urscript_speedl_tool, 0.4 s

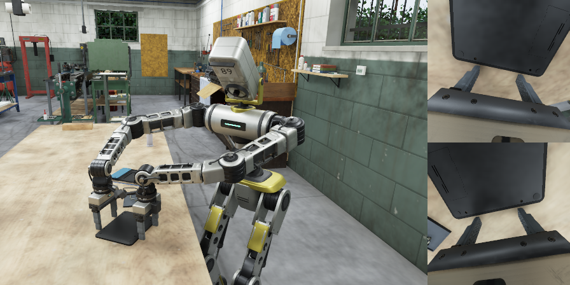R -383 617 1076, 2 100 4, -34 5 -94, 80. L -215 616 1016, 2 100 4, 34 -4 94, 80. Base. Camera 1395, 1 28 96, 100 -2 0

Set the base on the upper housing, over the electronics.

speedl(in_tool([0.022, 0.000, -0.002, 0.00, 0.00, 0.00]), a=5) # right
rq_move(70) # right
speedl(in_tool([0.022, 0.000, 0.001, 0.00, 0.00, 0.00]), a=5) # left
rq_move(70) # left
set_base([0.000, 0.000, 0.000])
